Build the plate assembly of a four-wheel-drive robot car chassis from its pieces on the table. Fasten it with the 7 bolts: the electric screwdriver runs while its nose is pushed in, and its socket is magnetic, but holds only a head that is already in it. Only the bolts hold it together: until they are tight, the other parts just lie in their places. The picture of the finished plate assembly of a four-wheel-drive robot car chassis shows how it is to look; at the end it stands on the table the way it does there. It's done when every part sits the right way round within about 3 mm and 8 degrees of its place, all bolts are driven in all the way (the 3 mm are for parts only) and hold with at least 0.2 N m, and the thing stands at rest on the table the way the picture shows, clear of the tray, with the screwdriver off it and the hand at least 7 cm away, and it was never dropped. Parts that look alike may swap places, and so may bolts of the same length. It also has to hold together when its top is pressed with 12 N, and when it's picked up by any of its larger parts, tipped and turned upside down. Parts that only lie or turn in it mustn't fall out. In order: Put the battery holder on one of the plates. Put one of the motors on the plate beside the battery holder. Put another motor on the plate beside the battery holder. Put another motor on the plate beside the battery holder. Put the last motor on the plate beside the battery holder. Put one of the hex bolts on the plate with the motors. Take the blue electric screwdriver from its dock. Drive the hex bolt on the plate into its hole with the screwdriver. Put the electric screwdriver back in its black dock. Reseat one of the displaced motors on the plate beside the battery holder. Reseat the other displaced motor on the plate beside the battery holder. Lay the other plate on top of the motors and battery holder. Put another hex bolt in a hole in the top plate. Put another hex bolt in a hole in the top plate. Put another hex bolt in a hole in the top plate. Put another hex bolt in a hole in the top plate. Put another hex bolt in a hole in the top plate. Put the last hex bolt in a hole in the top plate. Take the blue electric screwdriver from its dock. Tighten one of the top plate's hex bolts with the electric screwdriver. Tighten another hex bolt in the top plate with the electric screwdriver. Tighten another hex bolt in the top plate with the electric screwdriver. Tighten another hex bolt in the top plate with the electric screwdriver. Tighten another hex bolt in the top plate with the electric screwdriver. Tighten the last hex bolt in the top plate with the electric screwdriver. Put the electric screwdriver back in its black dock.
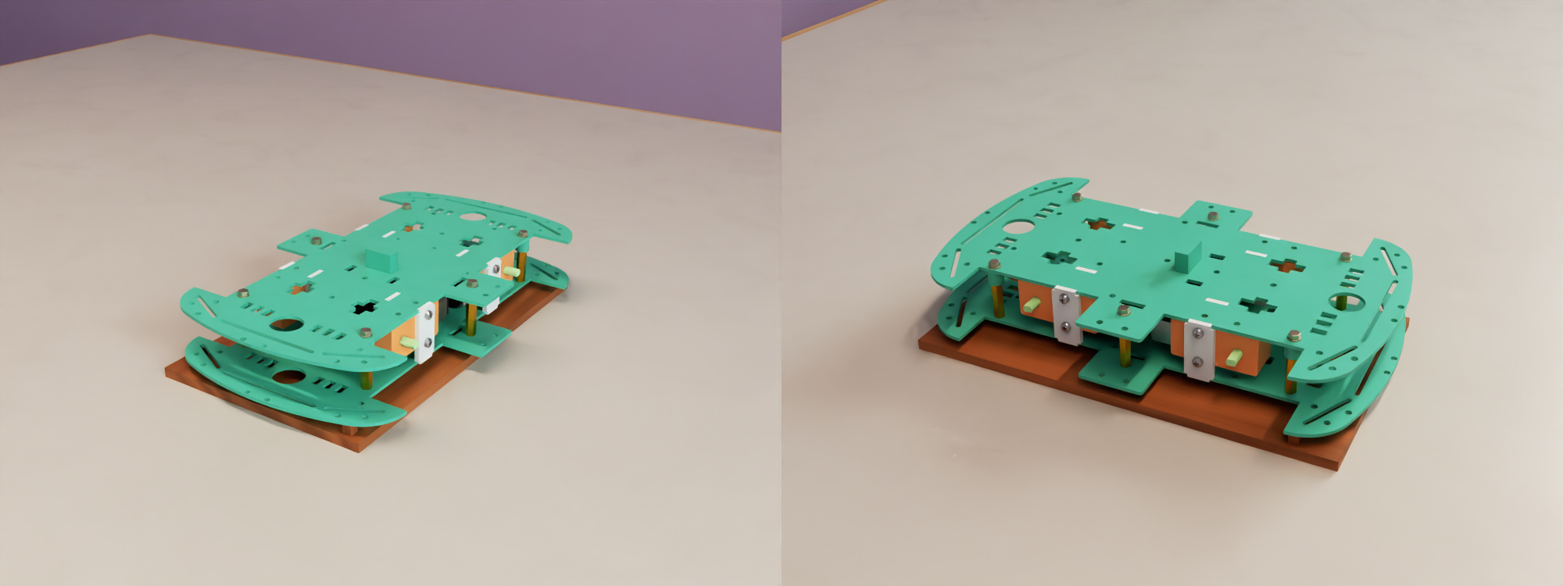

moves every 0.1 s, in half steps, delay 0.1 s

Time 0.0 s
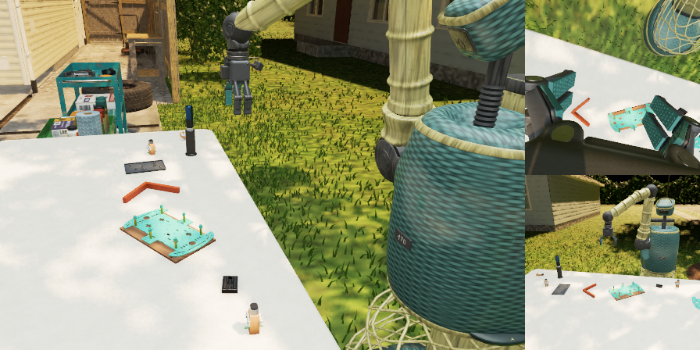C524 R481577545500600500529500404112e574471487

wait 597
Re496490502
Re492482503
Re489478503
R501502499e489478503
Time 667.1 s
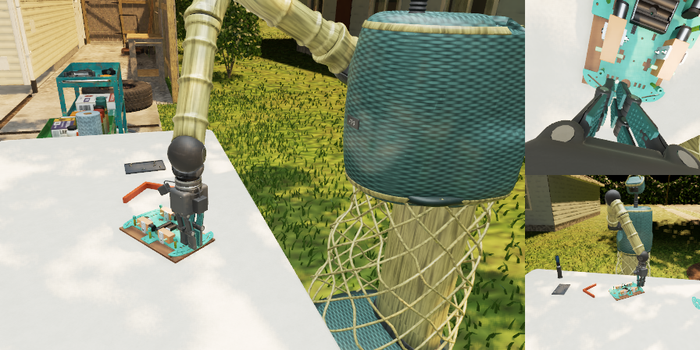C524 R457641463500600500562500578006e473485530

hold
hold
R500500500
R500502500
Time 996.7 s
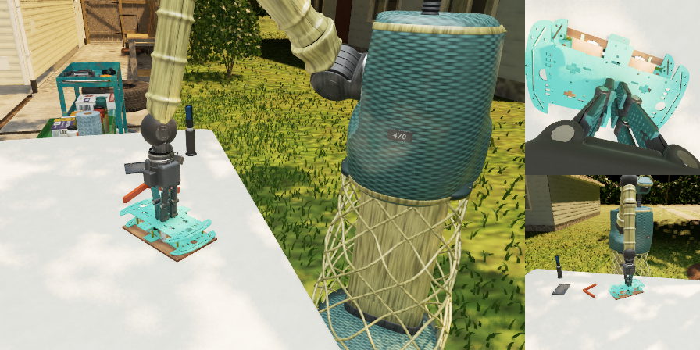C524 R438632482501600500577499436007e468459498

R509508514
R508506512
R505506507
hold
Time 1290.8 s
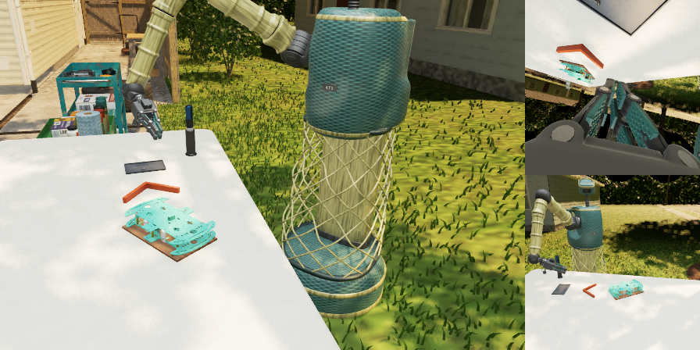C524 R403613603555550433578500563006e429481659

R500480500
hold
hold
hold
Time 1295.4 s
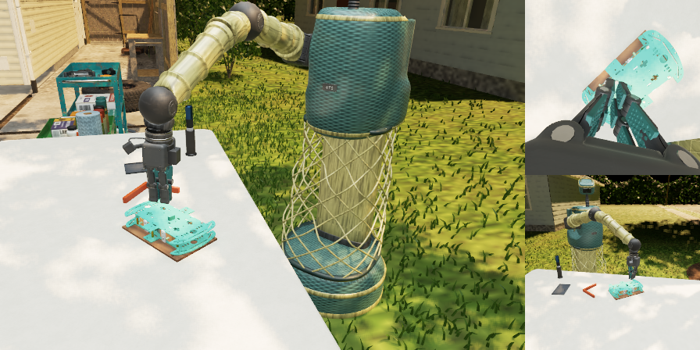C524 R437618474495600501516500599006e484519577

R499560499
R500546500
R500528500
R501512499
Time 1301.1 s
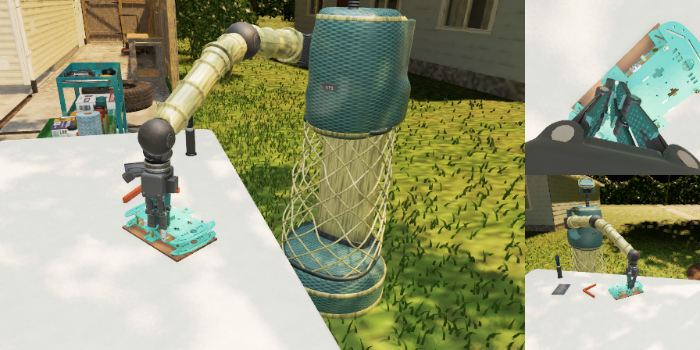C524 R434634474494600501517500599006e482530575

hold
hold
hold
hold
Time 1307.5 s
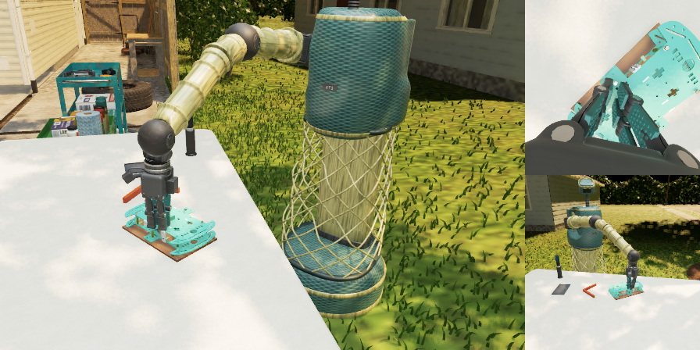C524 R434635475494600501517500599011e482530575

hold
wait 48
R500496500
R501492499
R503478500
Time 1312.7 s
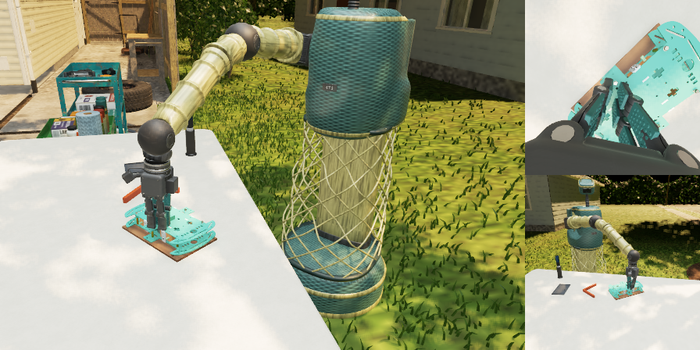C524 R434634474494600501517500599011e482530575

R501464501
R500444500
R500432500
R499430501
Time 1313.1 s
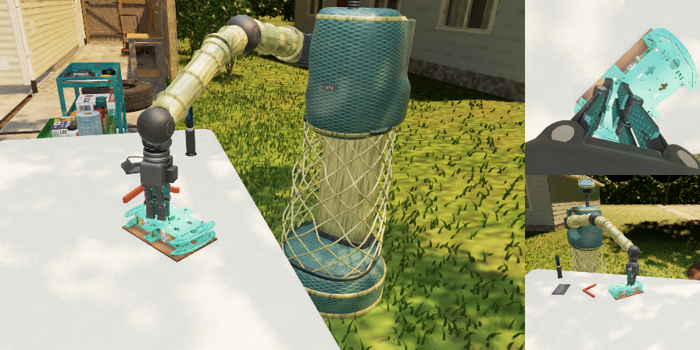C524 R434623474494600501517500599011e483522577

R497438503
R497454500
R499470499
R500486500
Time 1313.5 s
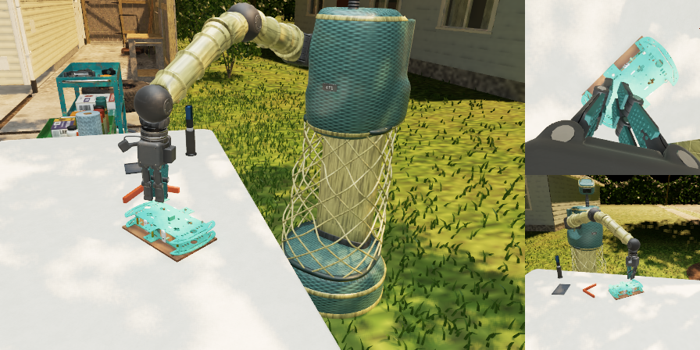C524 R434614475494600501517500599011e483516578

R500494500
hold
hold
hold
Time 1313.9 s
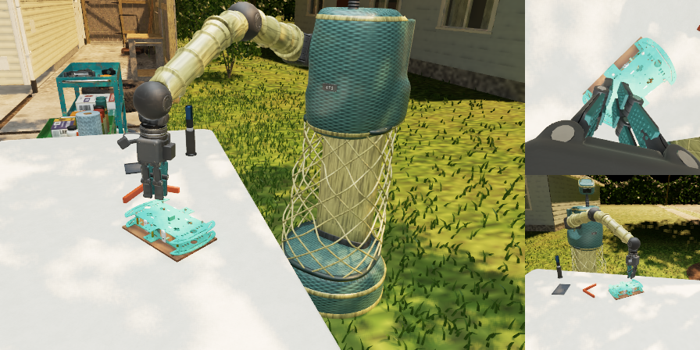C524 R434613475494600501517500599011e483516578

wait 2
R496498504499502499500
R491498510497506497500e497488506
R484496515496512496500
R478496521491516495500e488472513
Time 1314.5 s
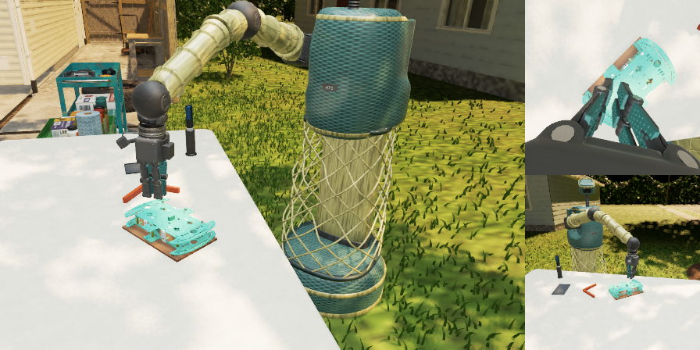C524 R432612476496600500520501598011e482514579

R469492528490520493500
R465492536488524492500e481454524
R458490543487528491500
R453488552485534489500e476442535
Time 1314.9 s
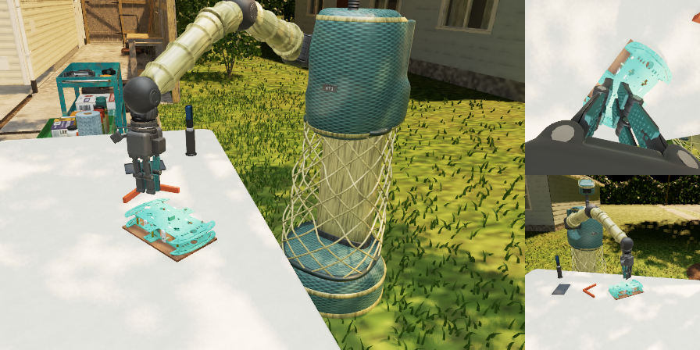C524 R426611482500600492536507593011e478504585

R448486560484540491500
R442482569483544489500e478434545
R441480579483548489500
R438480589483552489500e476432556
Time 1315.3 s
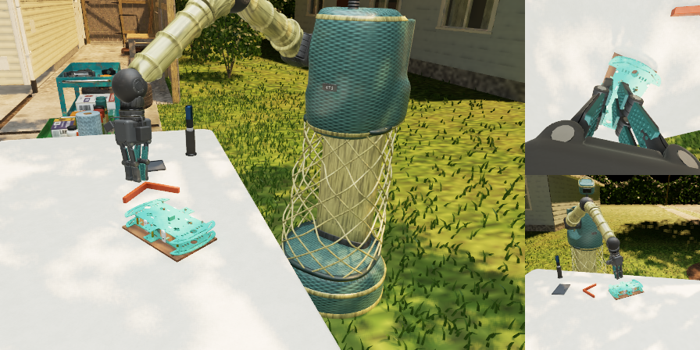C524 R414608496504598479563514576011e472490594

R435478598483556489500e477432560
R436480609483560489500e479430565
R440480616483562489500e480432569
R443484624484564491500e482434570
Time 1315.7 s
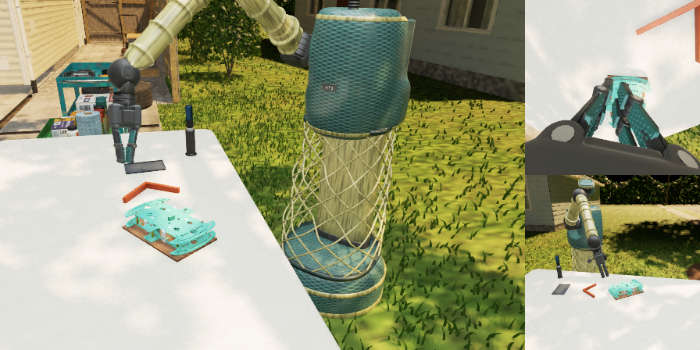C524 R400604518499594465590516541011e467475609

R451488631487566491500e486438571
R458492638488566492500e489442571
R468496639490562491500e492448568
R478498637492560490500
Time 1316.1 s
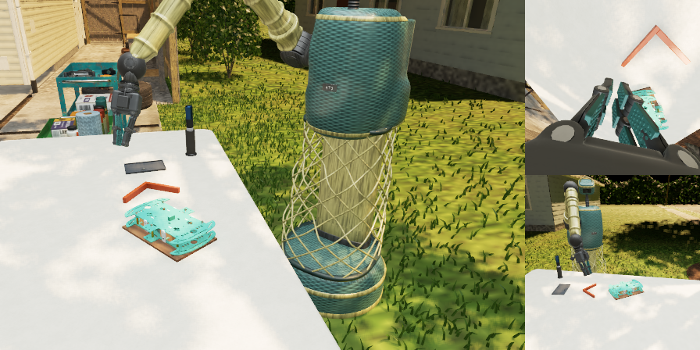C524 R390602547486590458599512492011e464462625

R488502632494556492500e497458560
R496506626497554492500
R504508617498548493500
R510508604501542493500
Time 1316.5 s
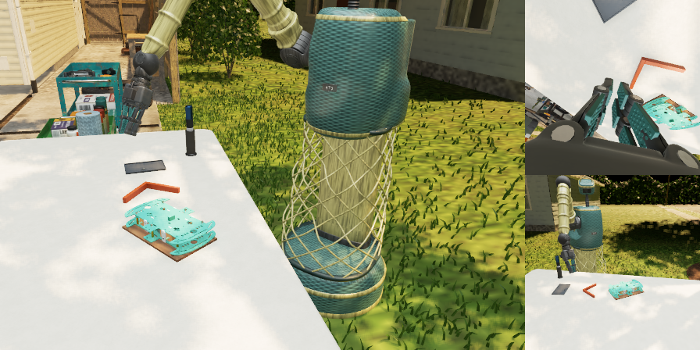C524 R388603575475589462587504452011e462454640

R513510593501536493500
R515508573501530496500
R512506555501522496500
R509504538503514497500e514492494
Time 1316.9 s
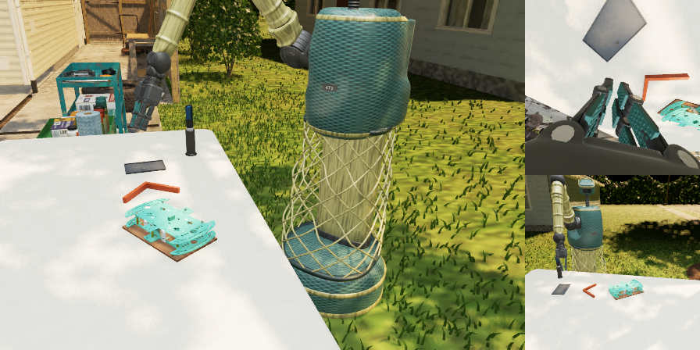C524 R391604594469590469572501431011e460450649

R507502520501508499500
hold
hold
hold
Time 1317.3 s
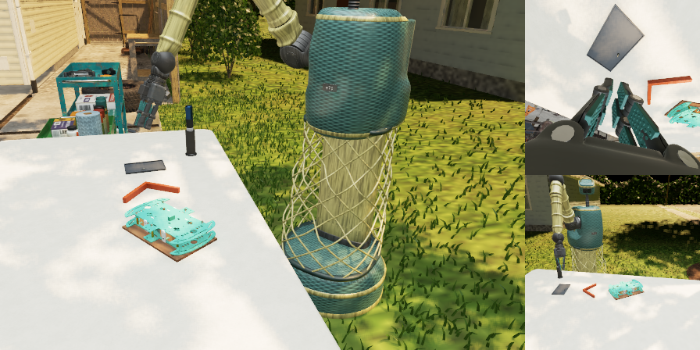C524 R392605598469590470569500427011e461449650

hold
hold
hold
R500508500
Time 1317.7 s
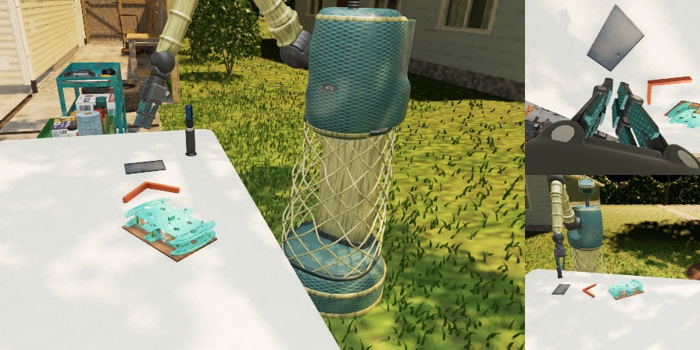C524 R392605598469590471569500427011e461449649

R499520499
R499538499
R500556500
R501574501
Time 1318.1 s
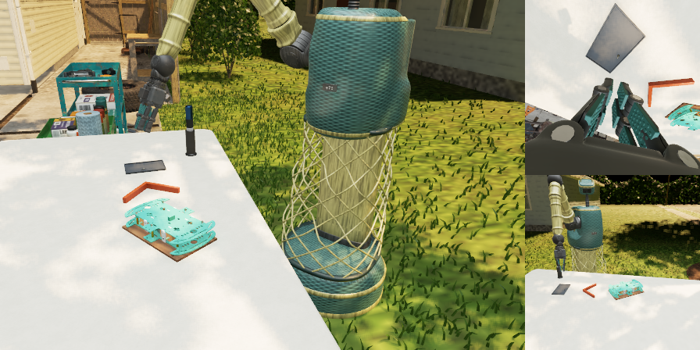C524 R392611598469590471569500427011e452455655

R503582503500500500500e401576567
R503576503
R501560501e433566547
R503540500
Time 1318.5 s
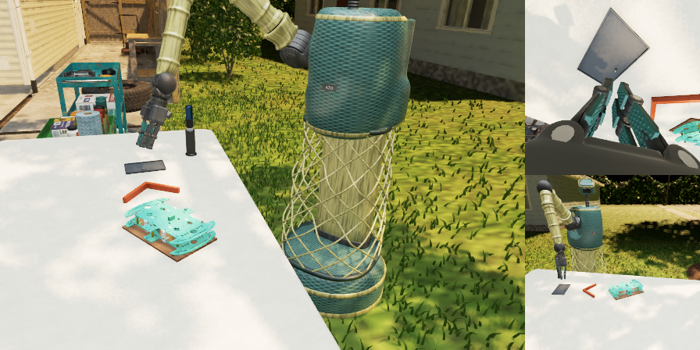C524 R392628598469591471569500427011e434470666

R503524500
R501510499
R501502499
hold
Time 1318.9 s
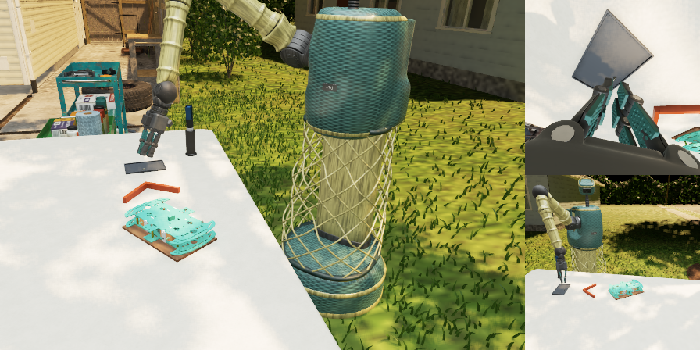C524 R392632598469591471569500427011e431474668

hold
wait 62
R500502497
R495508493
R488520486
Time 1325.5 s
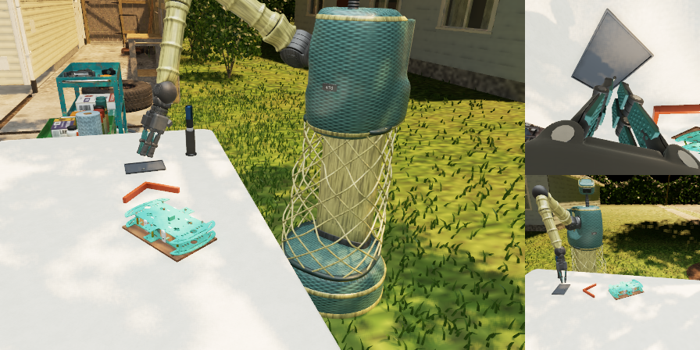C524 R392633598469591471569500427011e431475667

R481532480
R479538478
R482536481e481538488
R488528489
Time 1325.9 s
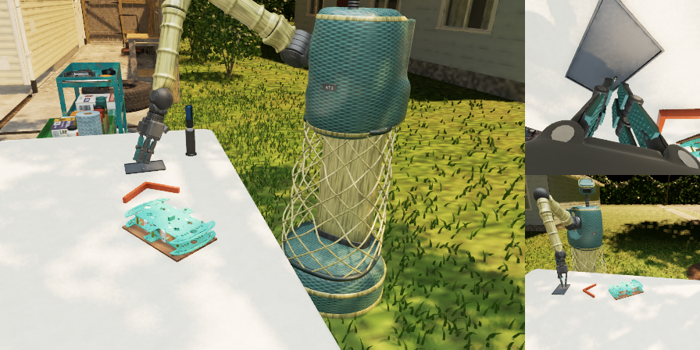C524 R388640594469591471569500427011e427482662

R493516496
R500508500
R503504500
hold
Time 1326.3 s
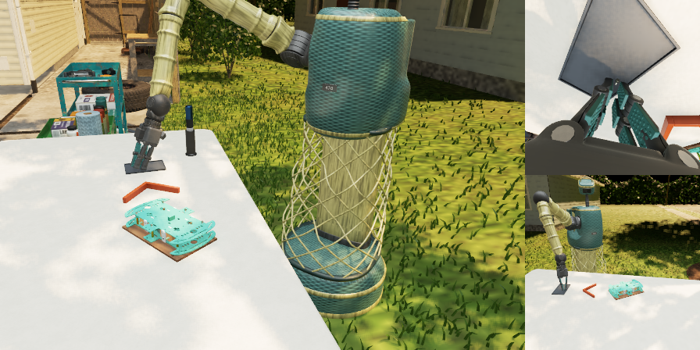C524 R386644593469591471569500427011e426485662

R501502501
R501502501500500500495
R501502501500500500495
R500502500500500500493
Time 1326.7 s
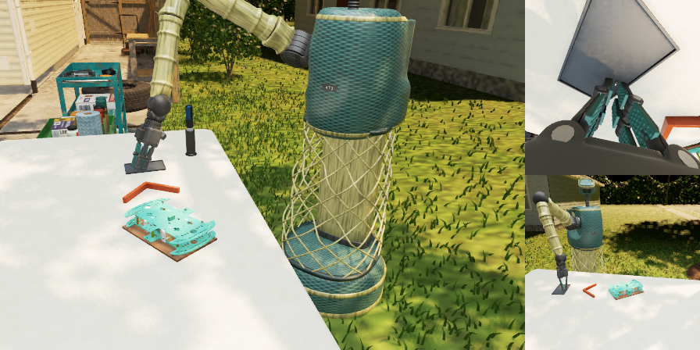C524 R387644593469590471569500427006e425485663

hold
hold
hold
hold
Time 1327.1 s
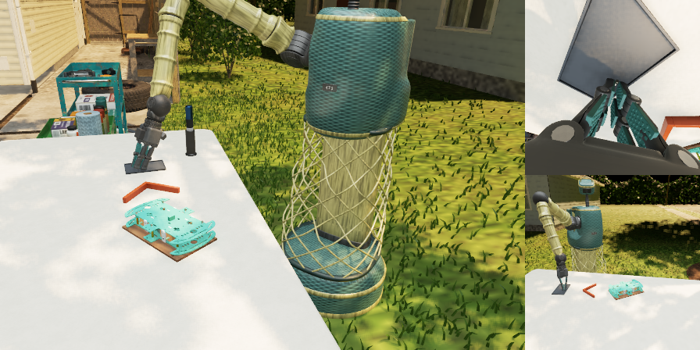C524 R387644593469591471569500427006e425485663

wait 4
R500498500500502500500
R500494500
R501488501500510500500
R500486503500518500500
R502490504500526500500e507492490
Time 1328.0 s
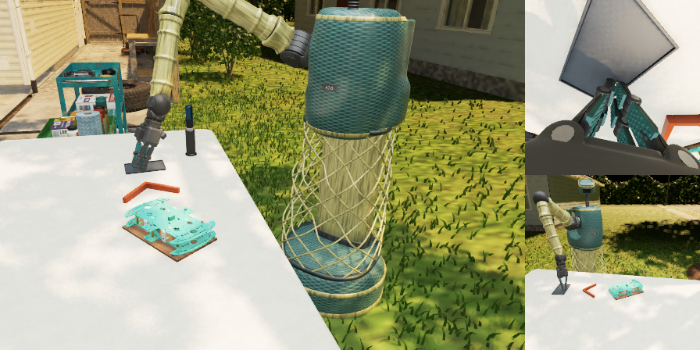C524 R386643593468591472566500425006e426484662

R502494504501530501500e504498490
R502496504501534501500
R500498506500536500500
R502496504500536500500
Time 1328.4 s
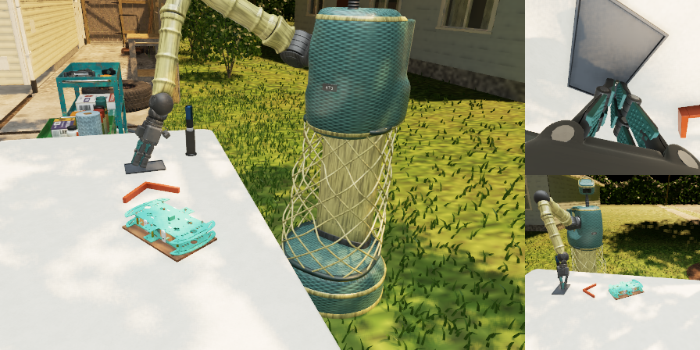C524 R386641594462590481546500411006e427483660

R502496504500536500500
R502498507500536500500
R502498507500534500500
R502500507501534501500
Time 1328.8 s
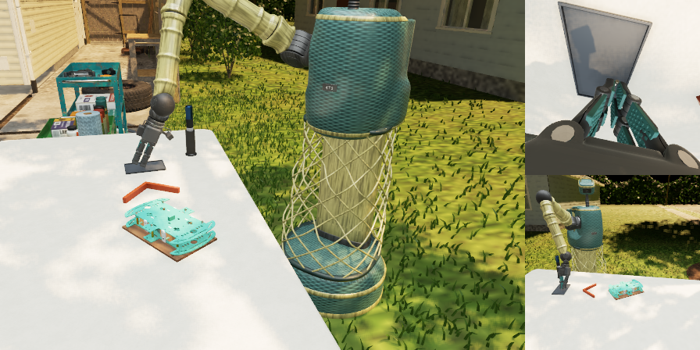C524 R386641595459590490524500403006e429483656

R502502507503536500500
R502502507500536500500e502508486
R500500506500536500500
R500500506500536500500
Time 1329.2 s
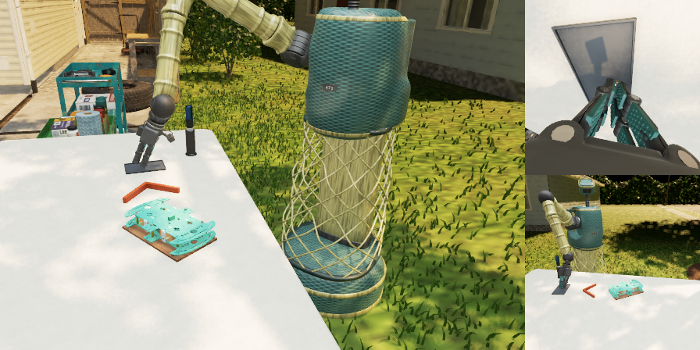C524 R387641597457590502494500400006e430484652

R502500504500536500500
R503502506500532500500
R503504506500528500500
R502508504500518500500
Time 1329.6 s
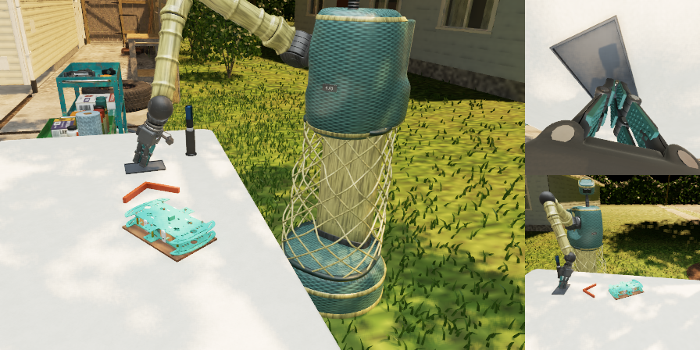C524 R387642598460591513469500405006e430486649

R500510500500508500500
R500506500500504500500
R501504501
hold
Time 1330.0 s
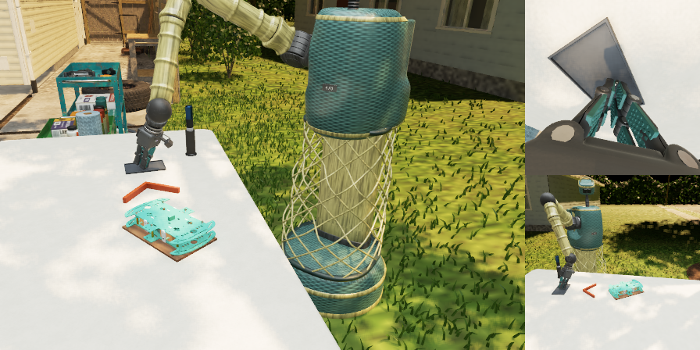C524 R387643598461591516463500407006e429488648

R500500500
hold
hold
hold
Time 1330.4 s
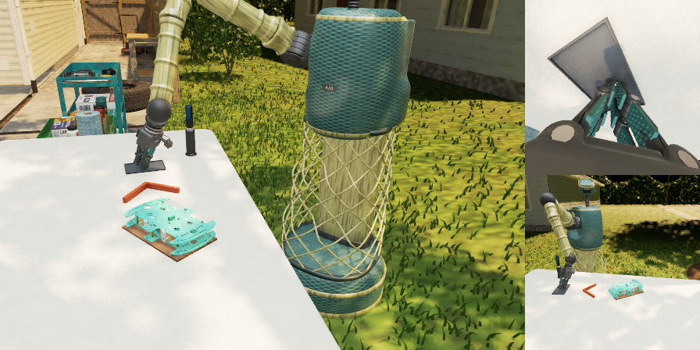C524 R387644599461591516463500407006e429488648

R501500501500500500514
R500500500500500500505
hold
hold
hold
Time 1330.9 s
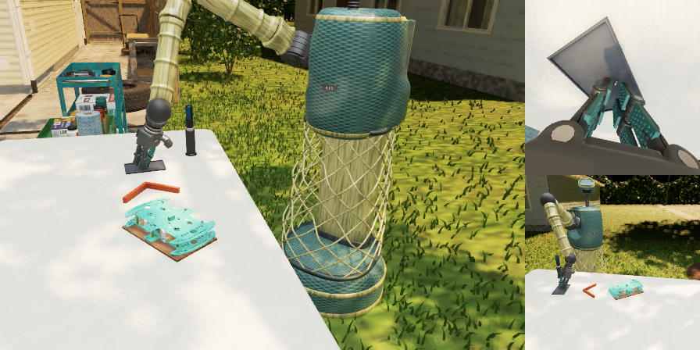C524 R386644599461591516463500407011e429488648

R503498500
hold
hold
hold
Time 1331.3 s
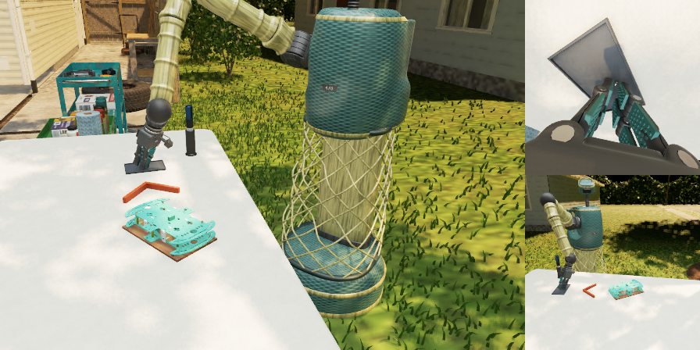C524 R387644599461591516463500407011e429488648

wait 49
R500496500501500501500
R503488500503500503503
R504474498505500507503
R506462497505500513496
R506452497508502521500
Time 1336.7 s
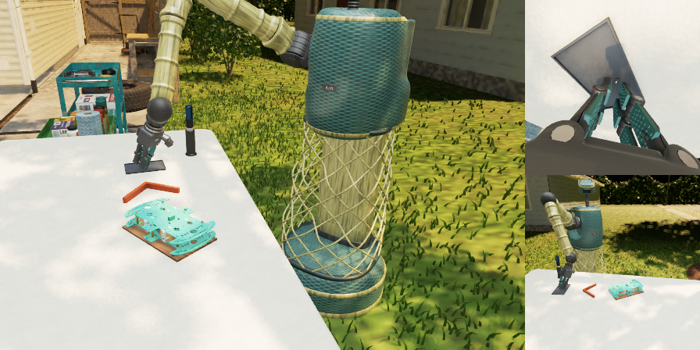C524 R387640599458589518463501407014e433484645

R508448497511502526500
R511454494514502529500
R515460492516502530500
R518472492516504533500
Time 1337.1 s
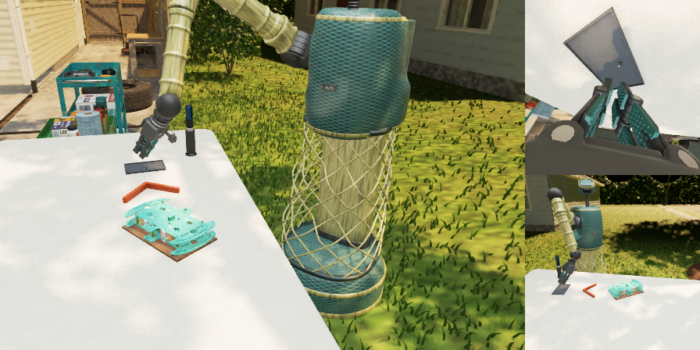C524 R389630598442577525462501408010e444478632

R519480491516504533500
R526494489514504532500
R529504486511502529500
R528514487508502524500
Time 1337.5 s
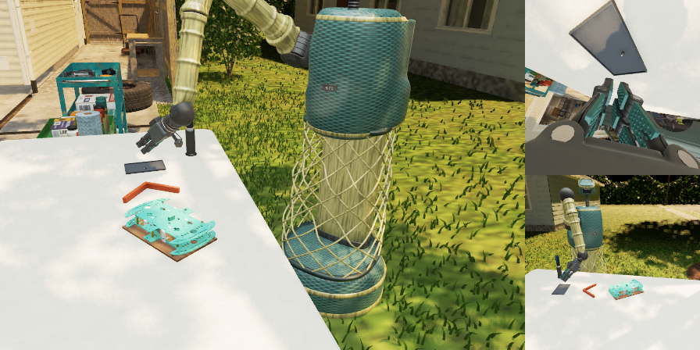C524 R393627596426559534459501409010e456482614

R524520489506504517500
R515520495
R508518500
hold
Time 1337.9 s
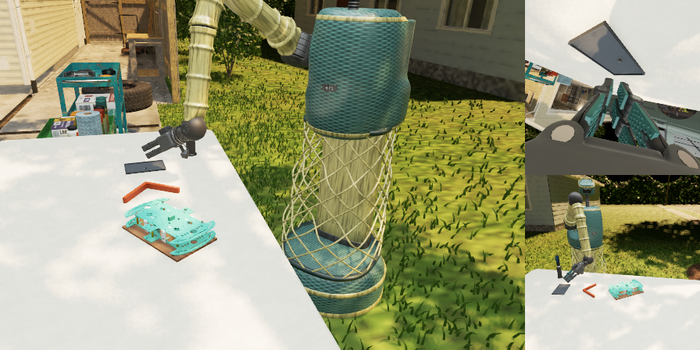C524 R397631594422550537457500410010e460488606

hold
R501500499
hold
hold
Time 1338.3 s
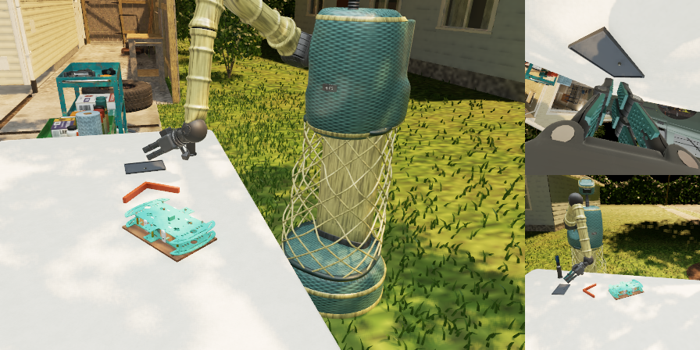C524 R398631594422550537457500410010e460488606

hold
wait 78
R496502502
R492508503499498501500
R485516508
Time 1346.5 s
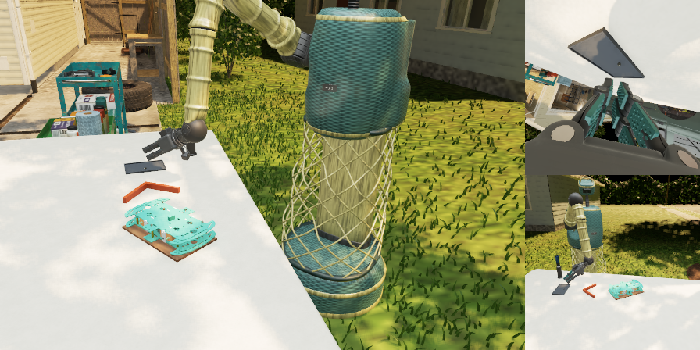C524 R397632594422550537458500409010e459489606

R479522511500496500500
R475530510
R478534510500496500500
R485532508500496500500
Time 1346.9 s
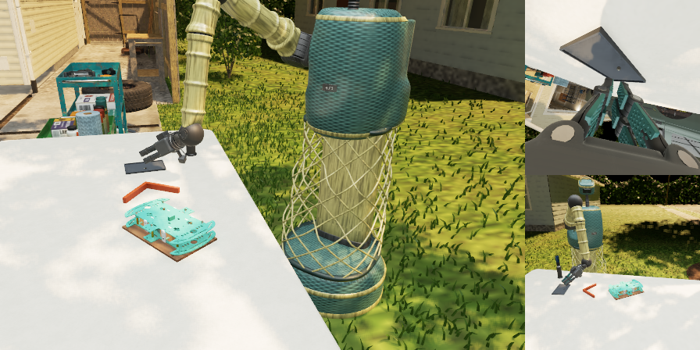C524 R392637596421550535460500409010e456494605

R490524505
R496514502
R499508501
R500504500
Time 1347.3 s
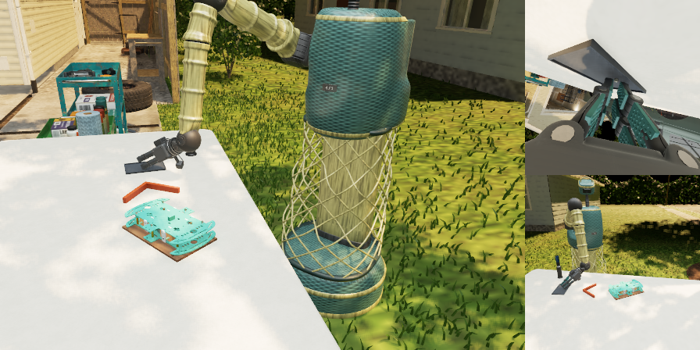C524 R390642597420550534461500408010e455498604

R501502501
R501500501500498500495
R501500501500498500495
R500500500500500500493
